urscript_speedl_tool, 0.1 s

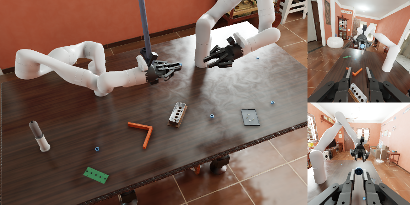R 59 774 1000, 93 4 36, 36 -3 -93, 18. L 223 791 1055, -92 17 -36, -38 -16 91, 31. Camera 1132, -3 70 71, 100 4 0

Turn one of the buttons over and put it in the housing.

speedl(in_tool([-0.149, -0.005, 0.010, 0.12, -0.89, -0.47]), a=5) # right
rq_move(219) # right
speedl(in_tool([-0.148, -0.084, -0.154, 0.21, -0.64, -0.68]), a=5) # left
rq_move(164) # left
